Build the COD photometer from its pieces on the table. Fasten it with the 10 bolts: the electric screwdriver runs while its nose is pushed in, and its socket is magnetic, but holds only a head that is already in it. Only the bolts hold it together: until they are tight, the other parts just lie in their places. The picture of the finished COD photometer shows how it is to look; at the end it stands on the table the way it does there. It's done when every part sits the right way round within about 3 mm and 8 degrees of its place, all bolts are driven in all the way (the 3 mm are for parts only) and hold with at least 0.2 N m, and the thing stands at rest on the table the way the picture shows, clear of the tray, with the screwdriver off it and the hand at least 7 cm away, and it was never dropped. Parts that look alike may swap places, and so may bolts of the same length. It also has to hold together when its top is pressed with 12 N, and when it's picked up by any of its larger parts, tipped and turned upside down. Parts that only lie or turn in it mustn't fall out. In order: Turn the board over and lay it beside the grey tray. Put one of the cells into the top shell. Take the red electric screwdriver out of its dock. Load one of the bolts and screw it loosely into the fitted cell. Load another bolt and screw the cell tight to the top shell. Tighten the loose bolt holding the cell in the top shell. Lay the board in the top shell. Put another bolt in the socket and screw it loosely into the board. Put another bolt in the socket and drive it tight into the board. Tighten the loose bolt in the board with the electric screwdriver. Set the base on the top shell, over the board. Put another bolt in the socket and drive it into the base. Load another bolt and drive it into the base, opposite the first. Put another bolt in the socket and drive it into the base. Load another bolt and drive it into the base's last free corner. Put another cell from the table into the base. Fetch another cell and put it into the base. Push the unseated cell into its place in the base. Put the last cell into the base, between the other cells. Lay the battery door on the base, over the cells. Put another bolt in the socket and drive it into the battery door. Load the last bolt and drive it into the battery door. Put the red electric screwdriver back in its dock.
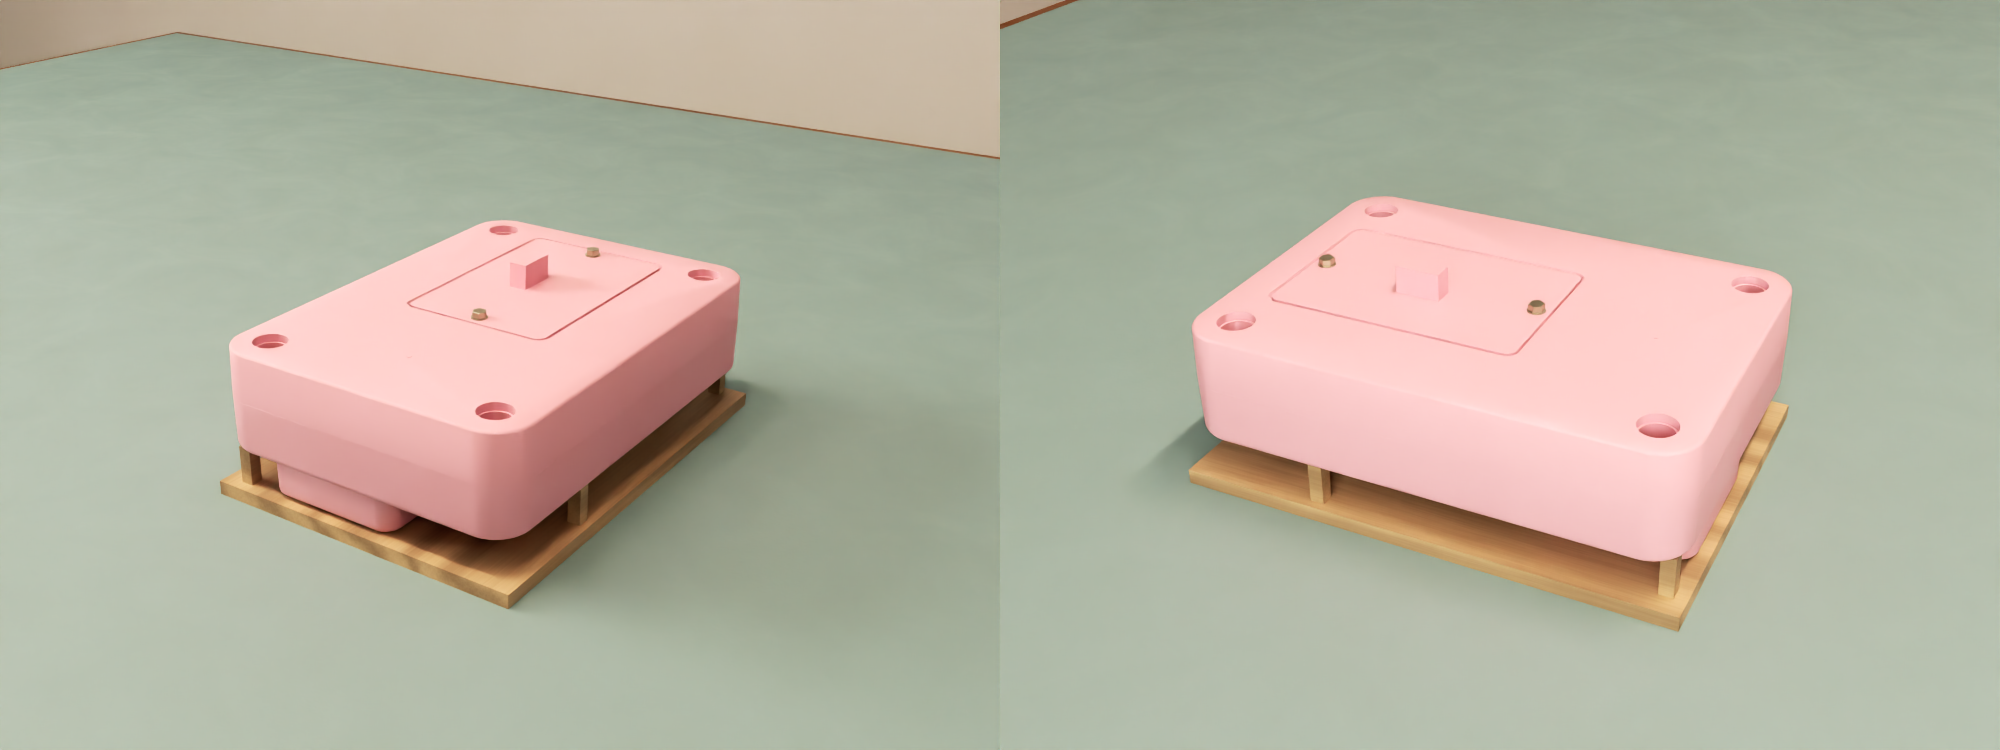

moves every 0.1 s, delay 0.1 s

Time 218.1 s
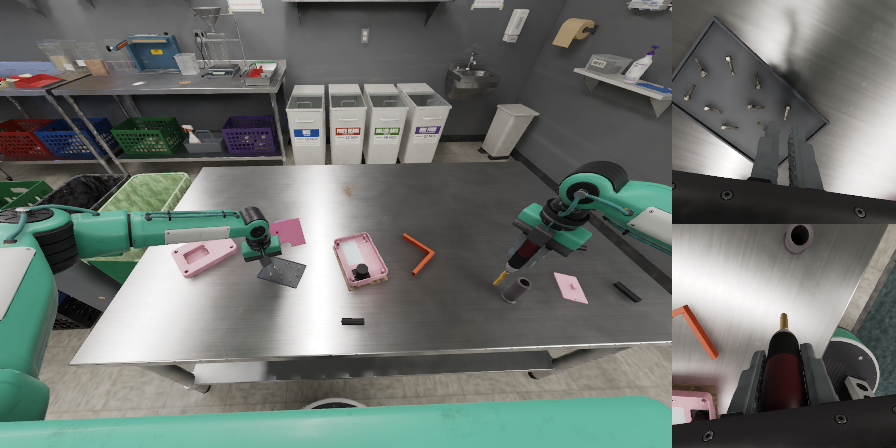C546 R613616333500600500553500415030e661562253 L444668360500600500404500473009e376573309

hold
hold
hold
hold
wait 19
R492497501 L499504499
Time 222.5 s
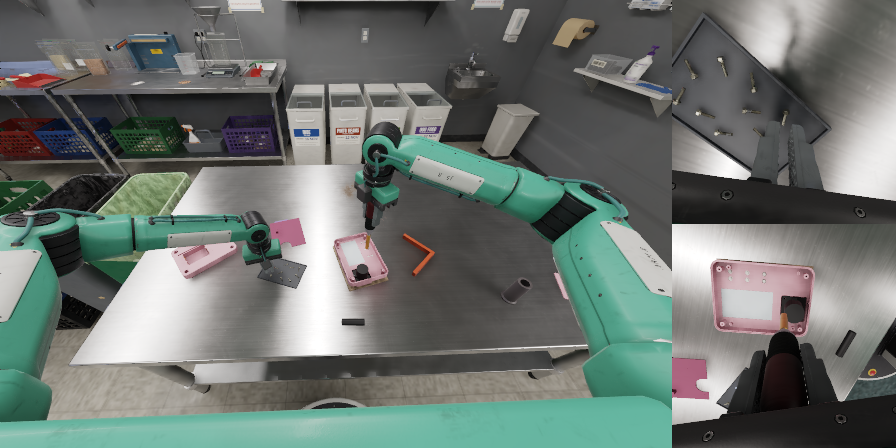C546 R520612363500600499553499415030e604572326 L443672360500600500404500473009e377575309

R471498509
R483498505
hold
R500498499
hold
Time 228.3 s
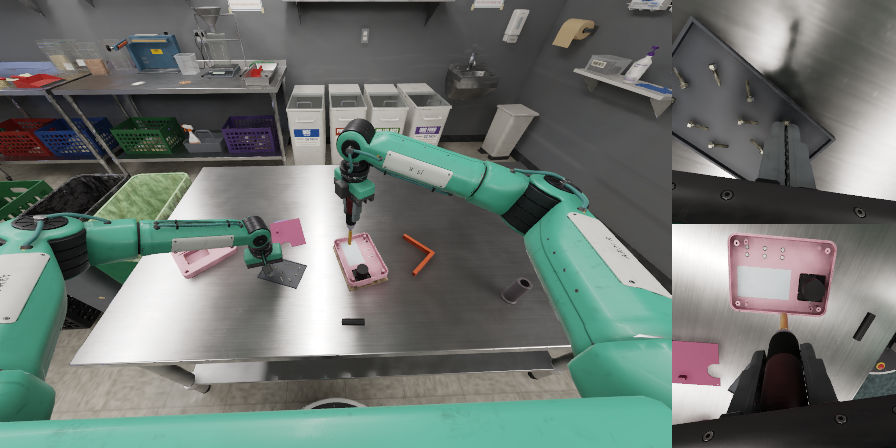C546 R511612366500600500553500415030e596571329 L443676360500600500403500475001e378577309

hold
hold
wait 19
L501499499
L502490499500501500500
L503481499501504500500
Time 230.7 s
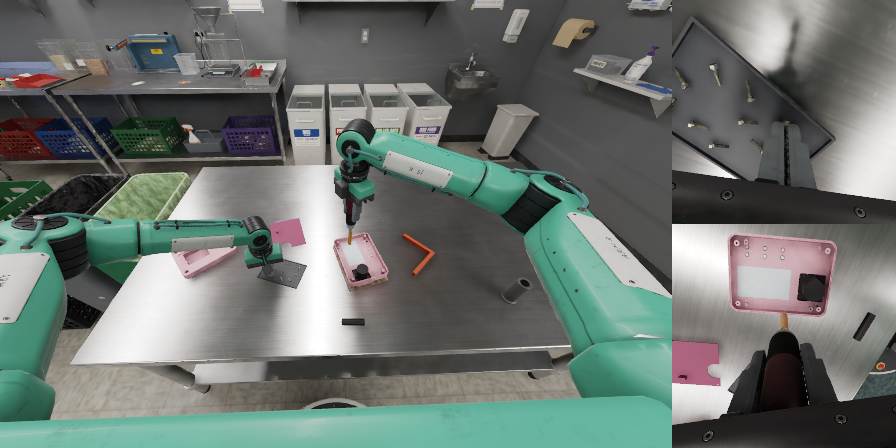C546 R511612366500600500553500415030e596571329 L444675359500600500403500475002e378577309

L506481500506514500500
L509487500510524500500e498490500
L511492500512530501500
L512493501513532502500
L513495500514533503500
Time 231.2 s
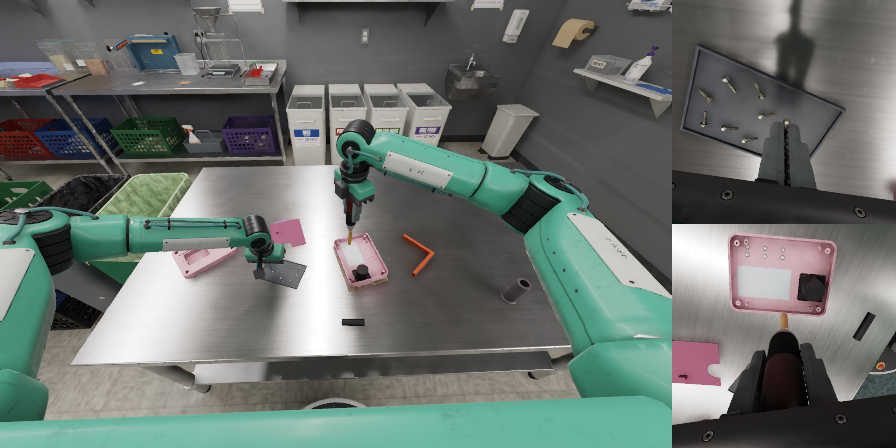C546 R511612366500600500553500415030e596572329 L448669360502599516401500517002e376573308

L513494500514533504500e500494501
L513494500514532506500
L514494500515532507500
L514494500515531509500
L513493500516530510500e505495505
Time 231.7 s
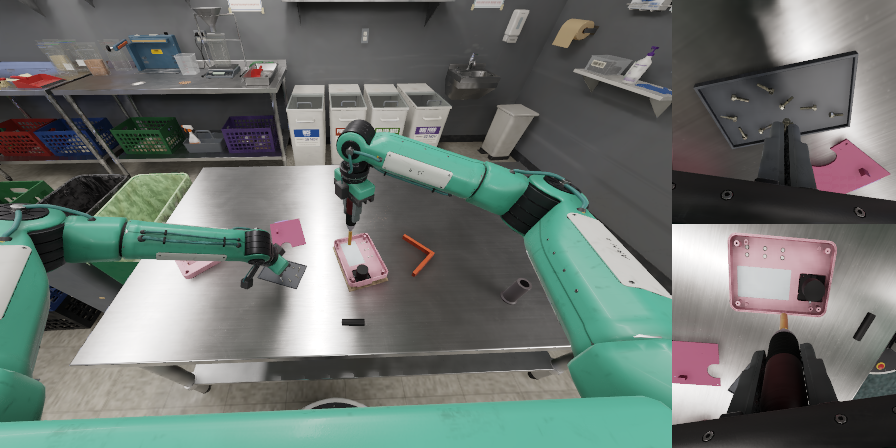C546 R511612366500600500553500415030e596572329 L455667361508592539428478566002e376570308

L514493499516530512500
L513493498516530513500
L512493498516528514500
L512493498517527515500
L513493499517526517500e508506505
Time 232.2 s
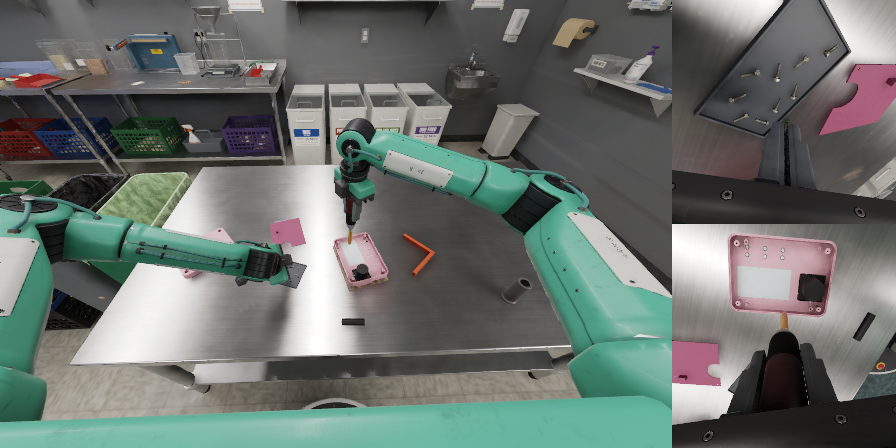C546 R511611366500600500553500415030e596571329 L462663360513580559479444580002e379568311

L514493500518525518500e508509505
L514493500518524519500e506514503
L513493499518523520500e507513503
L513492499518522522500e507513503
L513491498519521523500e507516502
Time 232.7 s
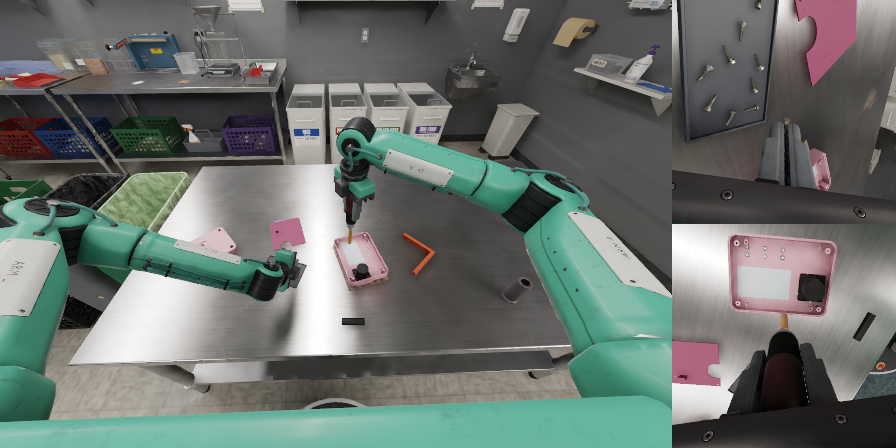C546 R511611366500600500553500415030e596571329 L468659361517564575535425556002e382573313

L512492498519520524500e507517501
L512492498519518524500e507517500
L513492499519517525500e508518501
R499499498 L513492498519515526500e511516503
R489497498 L513492498520514526500e513514504
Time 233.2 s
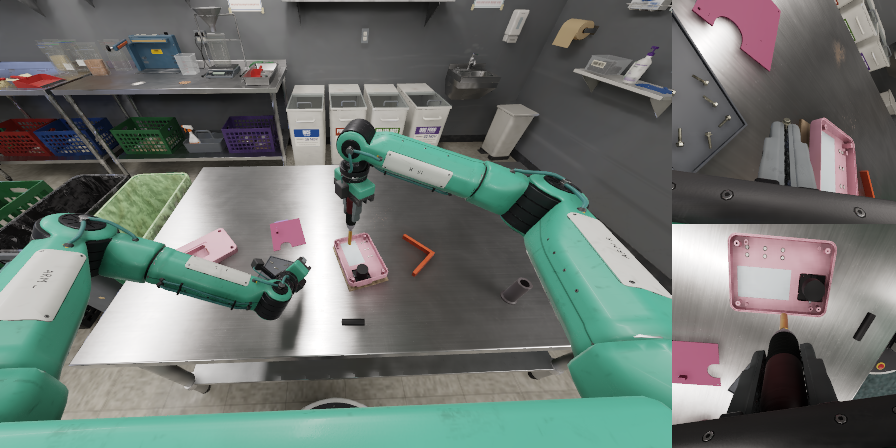C546 R511612366500600500553500415030e595571329 L475655360519544588579440513002e386582313

R476495498 L512491498520513527500e513513504
R463495497 L511493497520511528500e511517502
R454495498 L511492499520509528500e511518501
R451494498 L511493501518508525500e511515501
R454495497 L512494504516507522500e509512501
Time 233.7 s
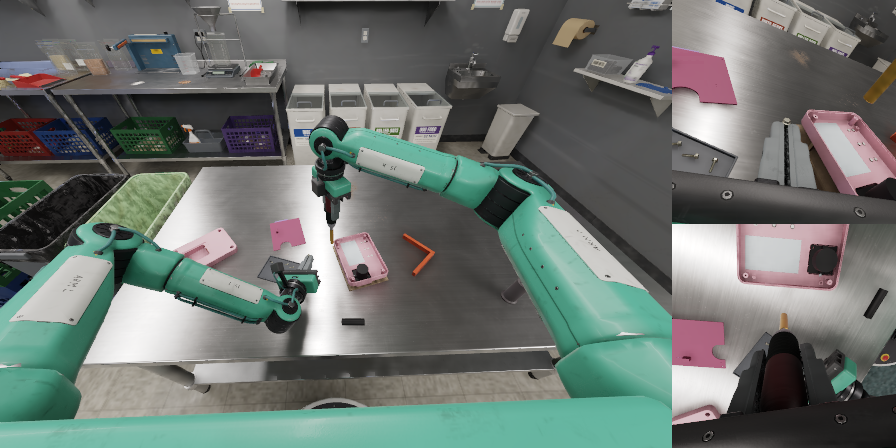C546 R492610365500600499553499415030e578570334 L481651360521521595597486482002e392589315

R469501497 L509498510510504514500e505512498
R485507498 L508501515
R496507498 L505501511
hold
hold
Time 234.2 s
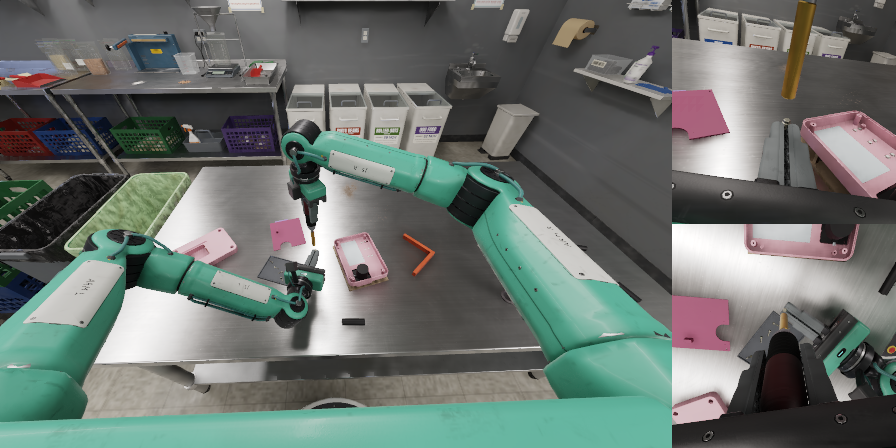C546 R483612365500600500553500415030e570570334 L484652365522515596597500478002e394592314

hold
hold
hold
hold
R501498499
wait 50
R501501499
